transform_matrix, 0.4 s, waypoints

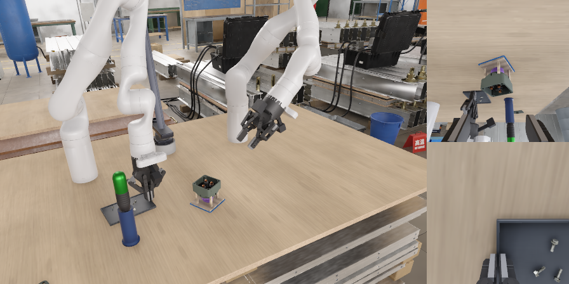R 325 -158 28, 1 -1 -100, 15 -99 1, 3. L 425 152 188, 1 -70 -71, 100 1 0, 60. Camera 1184 -330 605, -82 39 -43, 45 89 -3
right matrix: 0.989 0.146 0.005 0.325 0.146 -0.989 -0.014 -0.158 0.003 0.015 -1.000 0.028; gripper: 0.003
left matrix: -0.004 1.000 0.005 0.425 0.709 0.007 -0.705 0.152 -0.705 0.001 -0.709 0.188; gripper: 0.060

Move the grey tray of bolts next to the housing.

right matrix: 0.942 0.335 0.001 0.276 0.335 -0.942 -0.003 -0.009 0.000 0.003 -1.000 0.026; gripper: 0.000
left matrix: -0.004 1.000 0.007 0.425 0.709 0.008 -0.705 0.152 -0.705 0.002 -0.709 0.188
